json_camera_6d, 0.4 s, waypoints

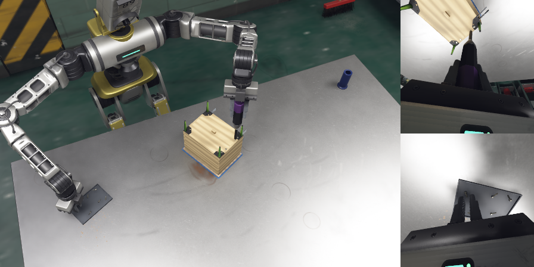R -473 283 1462, 0 57 82, 27 -80 54, 11. L 134 -71 1342, -3 79 61, 99 9 -8, 34. Base. Camera 2148, -1 -57 -82
{"right": {"position": [-0.473, 0.283, 1.462], "rotation": [-0.963, -0.219, 0.155, 0.269, -0.795, 0.544], "gripper": 0.011}, "left": {"position": [0.134, -0.071, 1.342], "rotation": [0.122, -0.602, 0.789, 0.992, 0.094, -0.081], "gripper": 0.034}, "base": [0.000, 0.000, 0.000]}

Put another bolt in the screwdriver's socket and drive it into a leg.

{"right": {"position": [-0.473, 0.291, 1.474], "rotation": [-0.963, -0.218, 0.157, 0.269, -0.794, 0.545], "gripper": 0.011}, "left": {"position": [0.133, -0.068, 1.345], "rotation": [0.122, -0.601, 0.790, 0.992, 0.094, -0.082], "gripper": 0.024}, "base": [0.000, 0.000, 0.000]}
